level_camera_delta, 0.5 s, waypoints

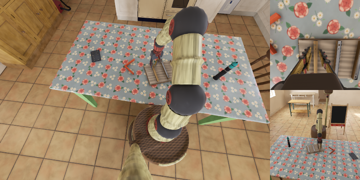R 175 809 615, -1 100 4, 96 0 27, 30. Base. Camera 1632, 0 91 40, 100 0 0

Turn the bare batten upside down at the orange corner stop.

R515499443497504499500 B500500500
